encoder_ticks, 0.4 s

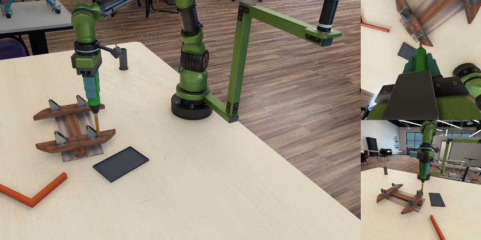R joints -36 18 -29 92 -15 85 10, 407 92 214, 0 1 -100, -50 -87 -1, 33. Camera 602 977 674, -42 -74 -54, -88 47 3
1637,2257,1713,3098,1876,3020,2161,33

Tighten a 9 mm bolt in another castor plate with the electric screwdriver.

1636,2255,1714,3108,1879,3010,2165,0
